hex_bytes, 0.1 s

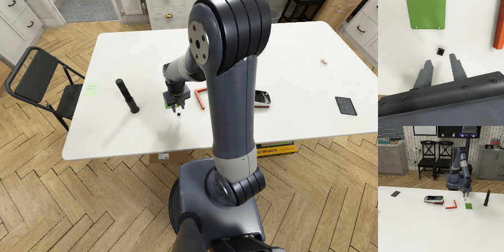R -52 609 421, 0 100 -1, 89 0 45, 36. Base. Camera 676, 0 88 47, 100 0 0

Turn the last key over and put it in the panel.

7FC7FC80080880BA01ACA800800800
